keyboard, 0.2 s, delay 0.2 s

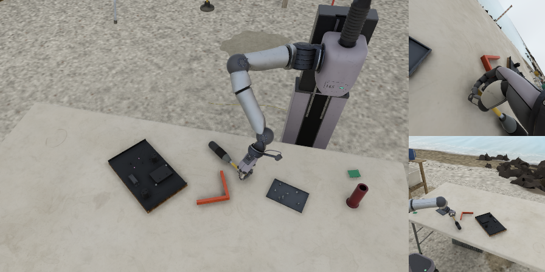R 160 1114 735, 2 100 -1, -78 1 -63, 0, tips 15 34 90, 16 46 91, 5 37 57, -8 35 51. Base. Camera 1125, -1 76 65, 100 1 0

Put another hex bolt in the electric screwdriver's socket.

> d2 r1 w1 i3 l4 thumb -1 0 0
